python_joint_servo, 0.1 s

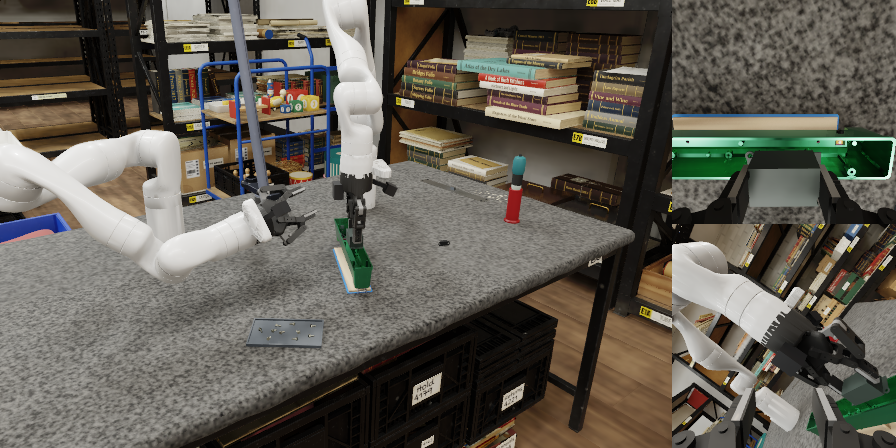R joints -53 85 -59 106 -33 57 81, 438 -149 214, -10 99 14, 56 17 -81, 48. L joints 52 39 19 87 -14 56 -91, 455 -10 125, 0 0 -100, 88 -47 0, 52. Camera 1412 -773 628, -75 55 -37, 59 81 1
right.servo_j([-0.928, 1.483, -1.026, 1.859, -0.569, 0.987, 1.412])
right.gripper.move(0.048)
left.servo_j([0.904, 0.685, 0.325, 1.517, -0.244, 0.976, -1.593])
left.gripper.move(0.052)

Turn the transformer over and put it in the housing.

left.servo_j([0.903, 0.687, 0.324, 1.519, -0.245, 0.972, -1.592])
left.gripper.move(0.042)
